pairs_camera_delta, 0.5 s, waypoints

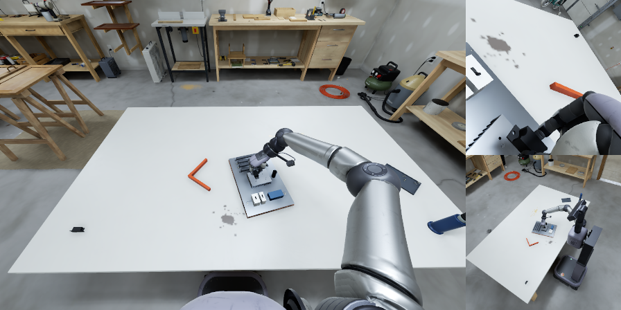R 99 77 700, -1 65 76, -97 19 -18, 5, tips 12 26 104, 13 51 106, 5 38 53, -8 36 47. Base. Head 0 50. Camera 1426, 0 -65 -76

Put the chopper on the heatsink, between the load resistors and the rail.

position x=-1 y=+2 z=+3 rotation rx=+0.1 ry=-0.1 rz=+0.0 grip=-5 thumb thumb_x=+1 thumb_y=+9 thumb_z=-3 index index_x=+1 index_y=-9 index_z=-3 middle middle_x=+0 middle_y=+0 middle_z=+0 ring ring_x=+0 ring_y=-1 ring_z=+0 | base forward=+0 left=+0 turn_left=+0.0
